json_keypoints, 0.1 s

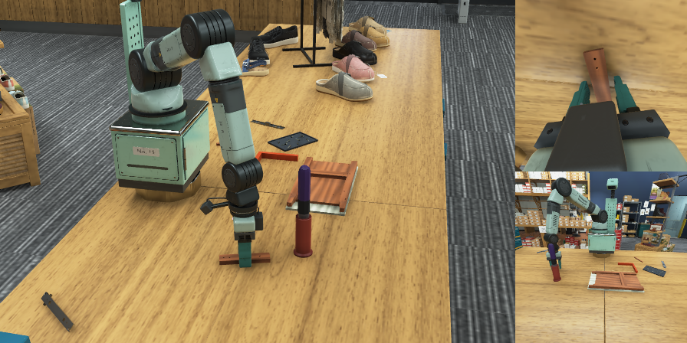R 324 -343 13, 0 0 -100, 30 -95 0, 47. Camera 688 -1697 901, -21 88 -43, 97 23 -1
{"arm": {"points": [323.3, -342.3, 133.4, 313.6, -310.5, 13.3, 333.7, -374.6, 13.5]}}

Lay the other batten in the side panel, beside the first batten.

{"arm": {"points": [323.2, -342.2, 133.5, 319.6, -329.5, 13.5, 327.7, -355.4, 13.5]}}
